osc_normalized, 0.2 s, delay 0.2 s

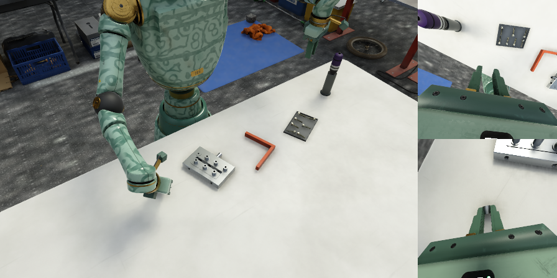R 477 -355 35, -32 33 -89, 72 69 0, 15. L 400 361 267, 0 0 -100, 30 -95 -1, 24. Base. Camera 1048 -539 911, -56 37 -74, 55 83 0

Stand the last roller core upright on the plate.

[-0.033, 0.098, 0.069, -0.101, -0.170, 0.024, 1.00, 0.000, 0.000, 0.000, 0.000, 0.000, 0.000, 0.56, 0.000, 0.000, 0.000]
